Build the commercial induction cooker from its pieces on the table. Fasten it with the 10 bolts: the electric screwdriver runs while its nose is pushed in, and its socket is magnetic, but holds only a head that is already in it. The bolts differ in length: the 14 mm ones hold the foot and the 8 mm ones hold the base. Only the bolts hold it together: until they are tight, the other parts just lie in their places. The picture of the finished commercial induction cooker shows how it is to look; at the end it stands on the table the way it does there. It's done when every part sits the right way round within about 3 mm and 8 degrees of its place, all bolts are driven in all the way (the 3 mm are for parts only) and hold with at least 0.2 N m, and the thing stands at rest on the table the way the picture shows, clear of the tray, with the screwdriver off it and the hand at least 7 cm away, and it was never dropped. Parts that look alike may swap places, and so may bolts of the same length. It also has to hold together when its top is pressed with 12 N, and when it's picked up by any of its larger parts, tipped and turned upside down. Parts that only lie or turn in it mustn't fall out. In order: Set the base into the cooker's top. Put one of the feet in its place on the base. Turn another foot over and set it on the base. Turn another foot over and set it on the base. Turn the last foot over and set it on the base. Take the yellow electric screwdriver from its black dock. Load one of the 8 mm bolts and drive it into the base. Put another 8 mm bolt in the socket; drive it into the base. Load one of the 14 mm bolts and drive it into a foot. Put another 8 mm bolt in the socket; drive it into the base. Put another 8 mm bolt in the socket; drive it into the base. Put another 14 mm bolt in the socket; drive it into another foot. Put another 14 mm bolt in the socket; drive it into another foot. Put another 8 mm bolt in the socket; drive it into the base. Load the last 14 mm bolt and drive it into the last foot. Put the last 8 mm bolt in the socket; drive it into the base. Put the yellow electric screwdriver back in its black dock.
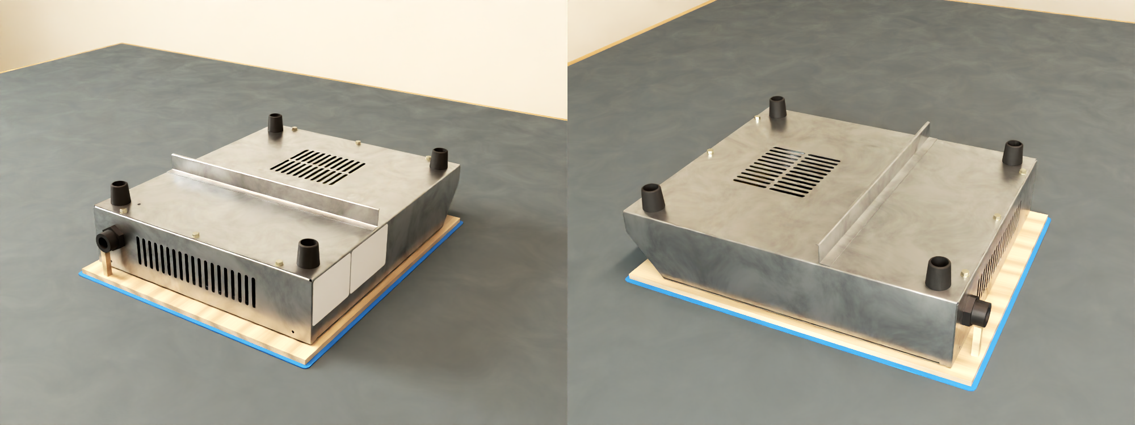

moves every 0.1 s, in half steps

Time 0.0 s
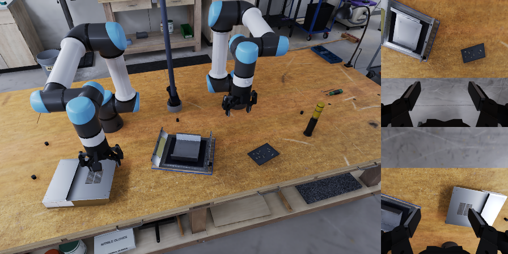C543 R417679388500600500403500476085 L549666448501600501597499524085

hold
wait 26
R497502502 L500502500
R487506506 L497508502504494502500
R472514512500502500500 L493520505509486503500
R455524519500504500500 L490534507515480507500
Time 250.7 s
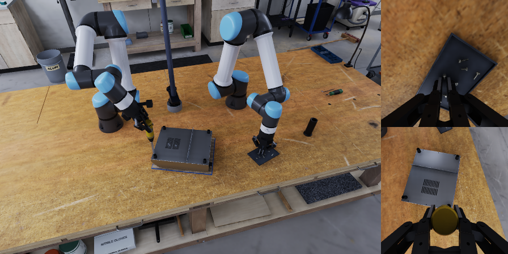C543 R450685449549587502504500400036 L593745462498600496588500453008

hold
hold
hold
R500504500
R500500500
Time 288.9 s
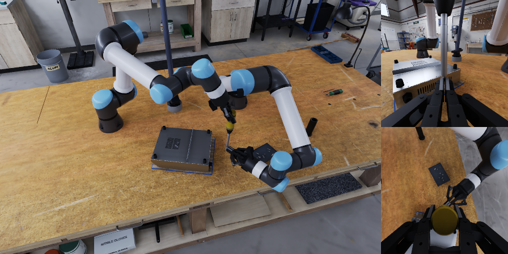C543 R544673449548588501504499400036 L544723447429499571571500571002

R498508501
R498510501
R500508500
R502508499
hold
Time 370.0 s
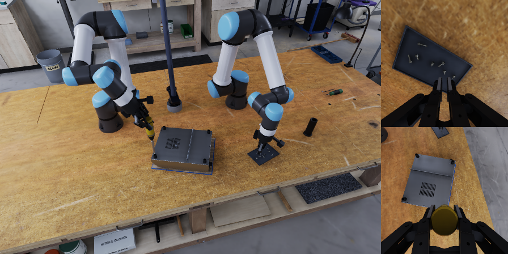C543 R452676444548587501504499400036 L587740456496600503453501412008

R498504501
R498508501 L498508501
R498514501 L498512501
R498514501 L497516502
R500512500 L498516501
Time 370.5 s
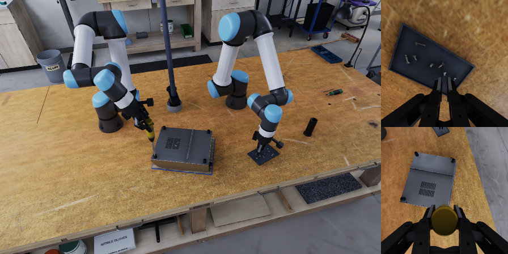C543 R452680445549587501504499400036 L587743457496600504453501412008

R500510500 L497512500
R500508500 L499508498
R500504500 L500506500
L500506500
L500506500
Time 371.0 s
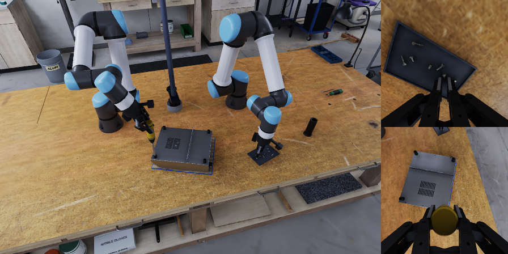C543 R452682445548587501504499400036 L587745457496600503453501412008

R500498500 L500506500
hold
L501502502
hold
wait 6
R500500500
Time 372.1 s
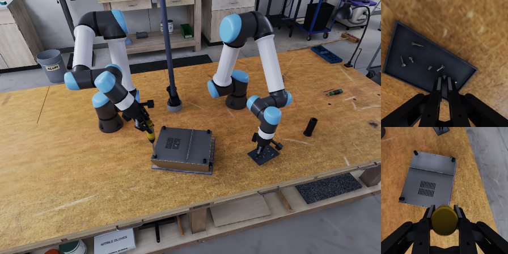C543 R452682445548587501504499400036 L587745457496600503453501412009

R500502500
R500504500
R500504500
R500504500
hold
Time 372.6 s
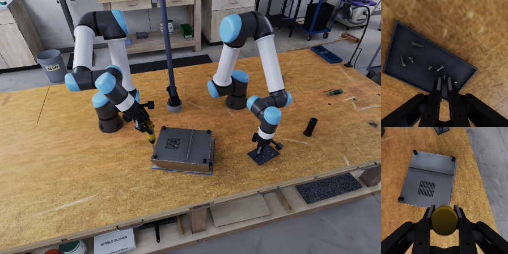C543 R452683445548587501504499400036 L587745457496600503453501412009

R500500503
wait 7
R500502500
R500504500
hold
R498504501
hold
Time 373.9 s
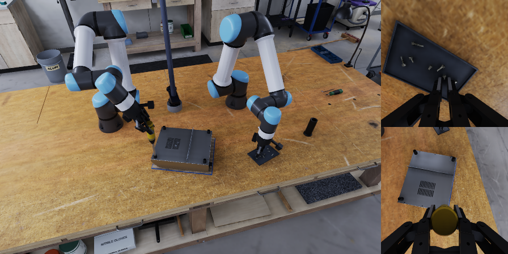C543 R452683445549587501504499400036 L587745457496600503453501412009

R501506502
hold
hold
hold
hold
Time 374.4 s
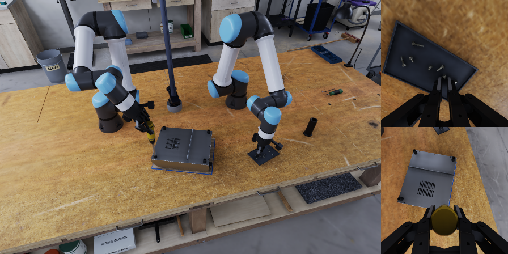C543 R452683445549587501504498400036 L587745457496600503453501412009

R498506501
hold
R500504500
hold
hold
